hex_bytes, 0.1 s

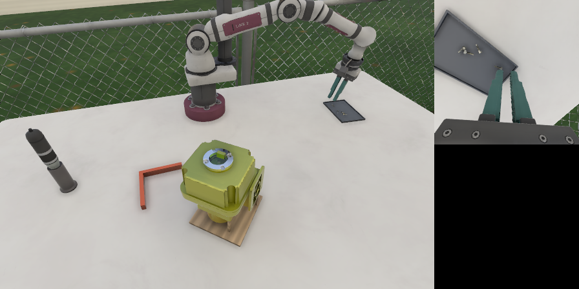R 455 518 880, -11 98 14, -69 -17 70, 12. Camera 561, -2 65 76, 100 4 0

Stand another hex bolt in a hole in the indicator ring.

8007FB7F58307FC9CED99
